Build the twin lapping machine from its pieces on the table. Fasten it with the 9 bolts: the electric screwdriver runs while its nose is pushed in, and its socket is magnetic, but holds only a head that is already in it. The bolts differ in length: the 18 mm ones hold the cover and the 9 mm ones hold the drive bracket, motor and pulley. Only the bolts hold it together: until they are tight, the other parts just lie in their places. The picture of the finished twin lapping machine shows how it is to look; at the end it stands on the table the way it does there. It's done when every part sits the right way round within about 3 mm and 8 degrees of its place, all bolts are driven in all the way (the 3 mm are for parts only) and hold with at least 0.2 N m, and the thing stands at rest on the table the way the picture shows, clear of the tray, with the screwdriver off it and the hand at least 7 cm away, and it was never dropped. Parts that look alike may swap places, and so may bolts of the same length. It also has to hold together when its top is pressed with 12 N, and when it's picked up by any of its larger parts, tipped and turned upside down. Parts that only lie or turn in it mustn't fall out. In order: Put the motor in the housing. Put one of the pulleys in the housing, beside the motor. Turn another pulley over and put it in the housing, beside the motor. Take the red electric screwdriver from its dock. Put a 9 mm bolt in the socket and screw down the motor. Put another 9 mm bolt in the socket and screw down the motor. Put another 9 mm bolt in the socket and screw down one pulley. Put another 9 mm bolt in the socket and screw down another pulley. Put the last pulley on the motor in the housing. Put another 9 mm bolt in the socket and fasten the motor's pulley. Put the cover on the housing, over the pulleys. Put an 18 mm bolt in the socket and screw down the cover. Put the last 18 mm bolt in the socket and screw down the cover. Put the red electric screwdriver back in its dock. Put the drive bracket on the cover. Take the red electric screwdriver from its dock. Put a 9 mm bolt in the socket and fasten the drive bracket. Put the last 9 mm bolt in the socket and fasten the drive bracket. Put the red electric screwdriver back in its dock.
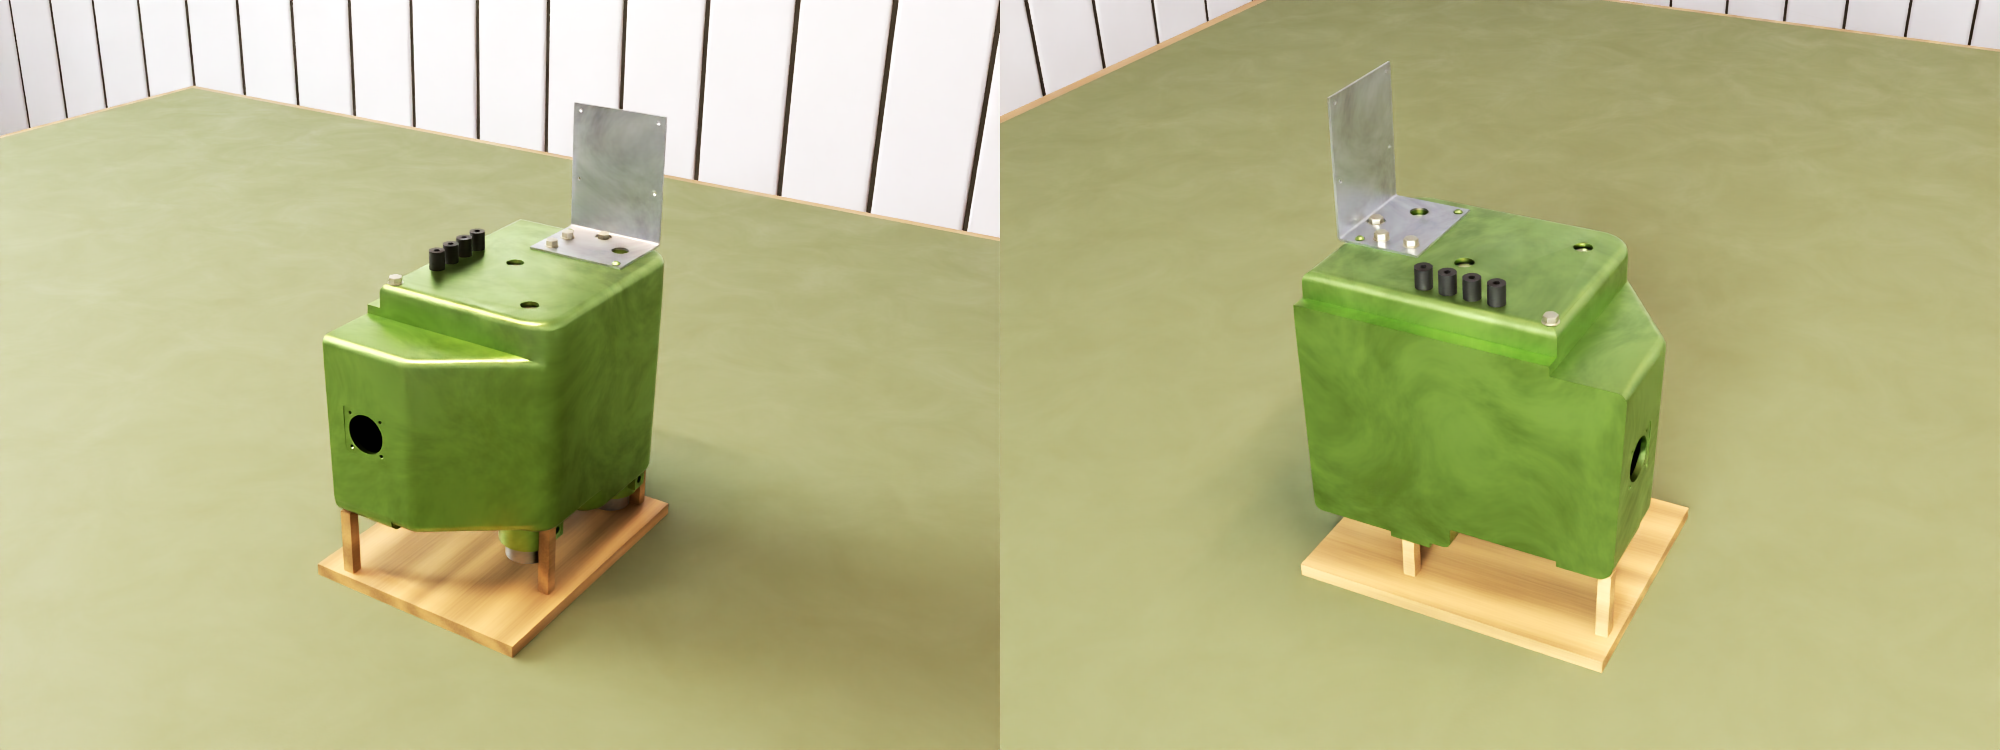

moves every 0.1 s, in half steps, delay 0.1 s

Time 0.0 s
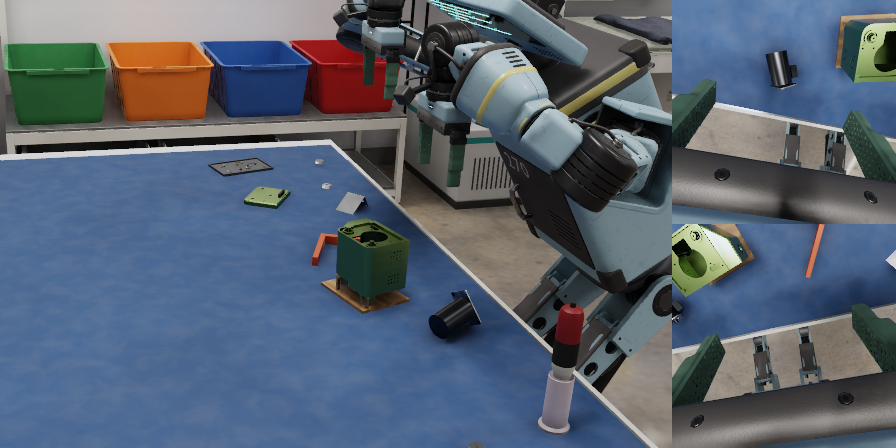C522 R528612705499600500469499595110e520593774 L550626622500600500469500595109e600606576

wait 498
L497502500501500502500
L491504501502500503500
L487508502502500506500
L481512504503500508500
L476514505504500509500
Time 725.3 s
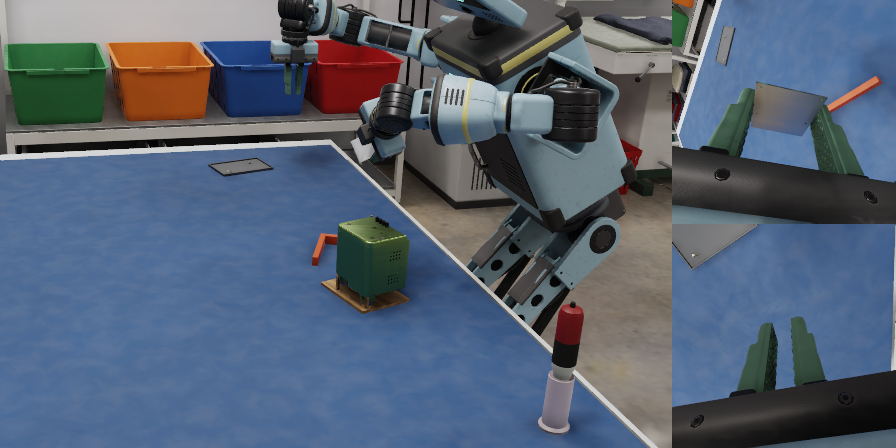C522 R481646829500600501596500527014e516614893 L525642707482559579547575454047e609604648

L509500420517458466500
L506500419519458464500
L504498420520458466500
L505502422523460466500
L507508421524462465500
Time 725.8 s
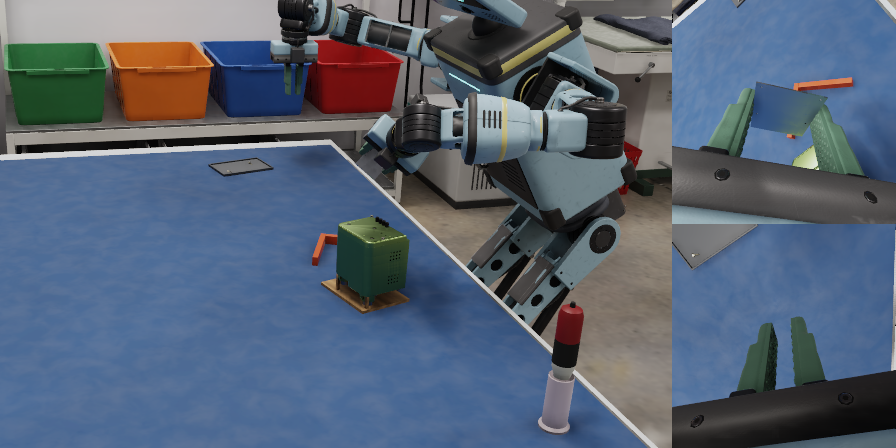C522 R481646829500600501596500527014e516614893 L527642684468553579581558493047e621610646

L509514420526462464500
L509520420527462466500
L510524421528462467500
L508526425528466467500
L505528432528470470500
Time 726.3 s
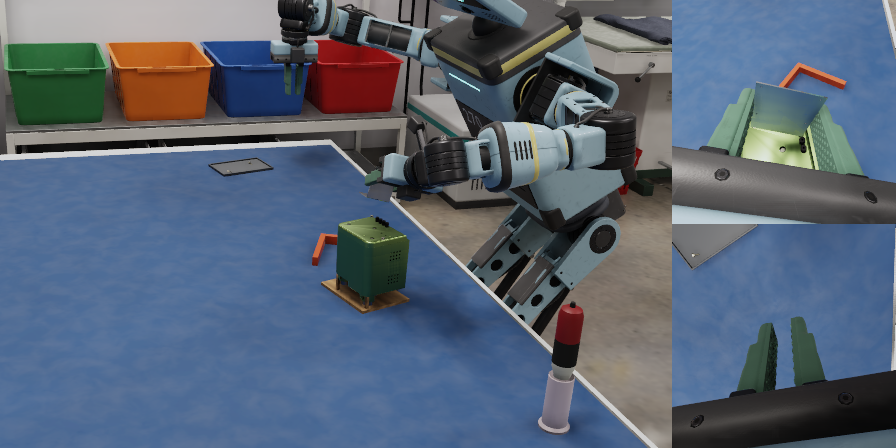C522 R481646829500600501596500527014e516614893 L529647662456545578590525536047e626614645

L502532442526474474500
L501532457519480482500
L501528474512488489500
L501522487
L501514494
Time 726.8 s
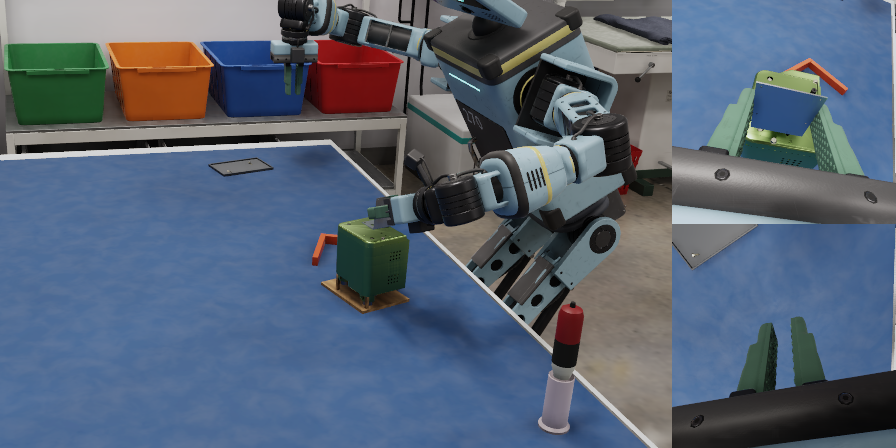C522 R481646829500600501596500527014e516614893 L530655650450540577584500555047e624617645

L500506500500500500500
L500500500
hold
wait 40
L500502500
L500502500499498498500
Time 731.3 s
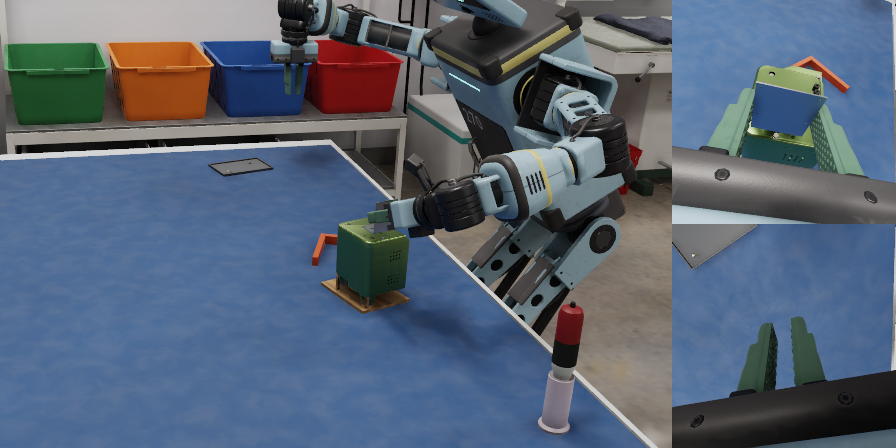C522 R481646829500600501596500527014e516614893 L530656649450539577584500555047e623617645

L499504498498498497500
L500504497498500497500
L500504500
L500504500499500498500
L500504500
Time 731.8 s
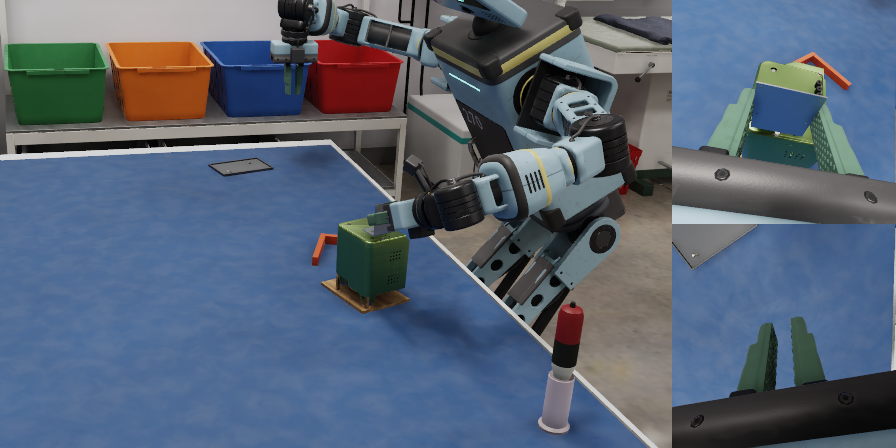C522 R481646829500600501596500527014e516614893 L530657649450542576583499556047e623617645

hold
L500502500
L499502498
hold
hold
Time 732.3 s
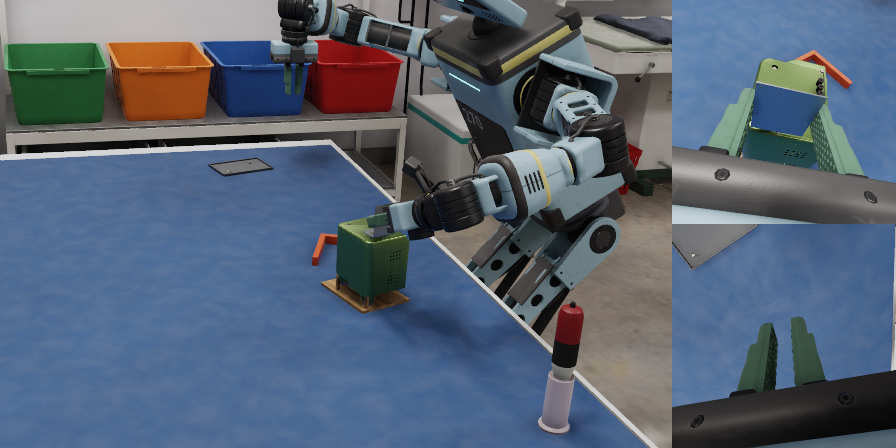C522 R481646829500600501596500527014e516614893 L530658649450542576583499556047e623617645

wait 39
L500502500
L498504501
L498506501
L500504500
L502504499
hold
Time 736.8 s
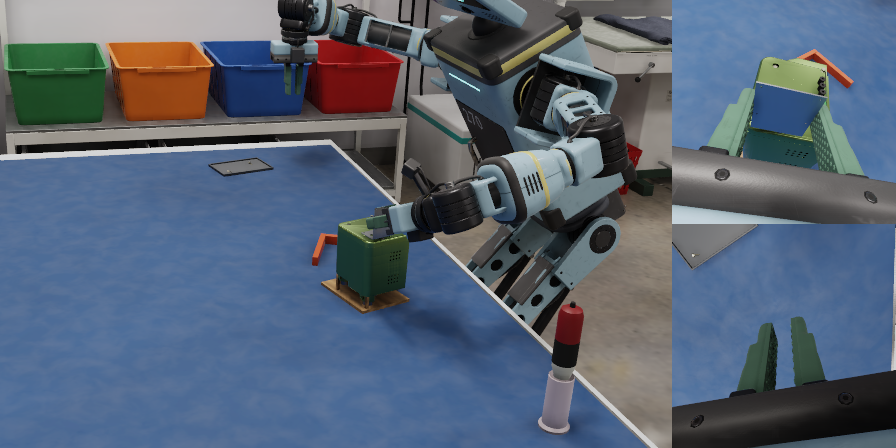C522 R481646829500600501596500527014e516614893 L529659649450542576583499556047e622617645

L500502500
L500502500
L500504500
L500506500
L500508500
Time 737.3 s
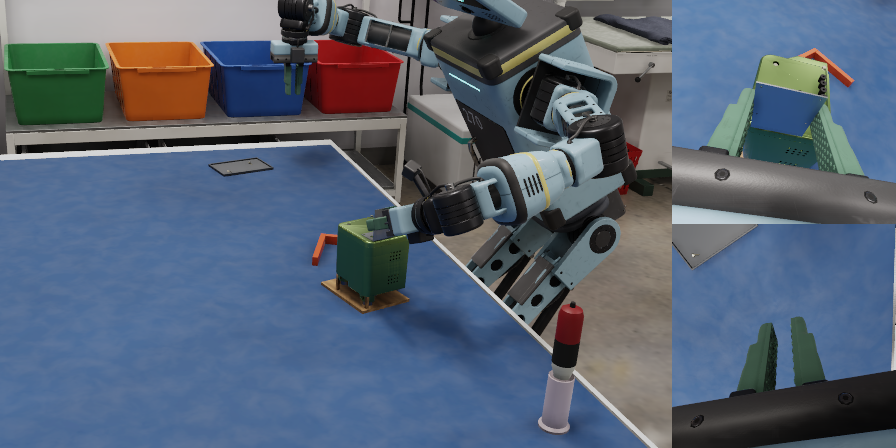C522 R481646829500600501596500527014e516614893 L530660649450542576583499556047e622617645

L500510500
L500500500500500500500
hold
hold
hold
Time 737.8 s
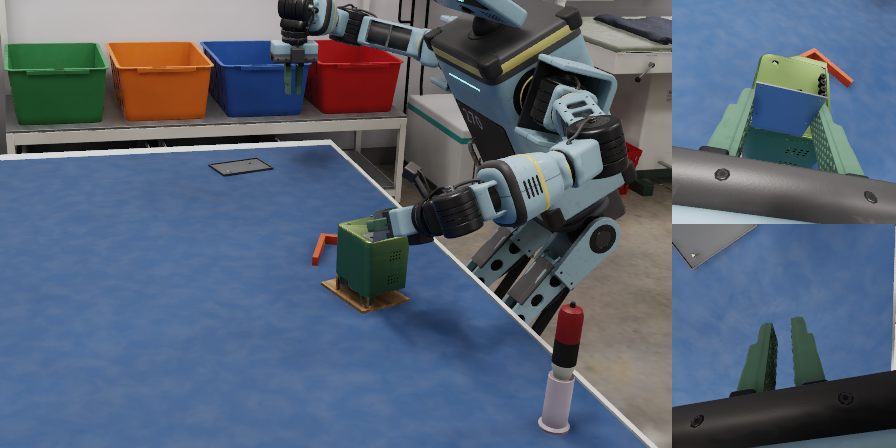C522 R481646829500600501596500527014e516614893 L530660649450541576583499555047e622618645

hold
hold
hold
hold
hold
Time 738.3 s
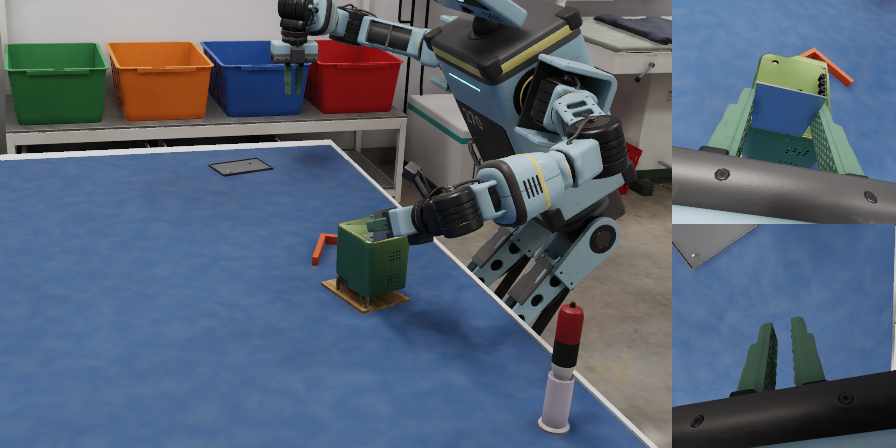C522 R481646829500600501596500527014e516614893 L530660649450542576583499555047e622618645

hold
hold
hold
hold
hold
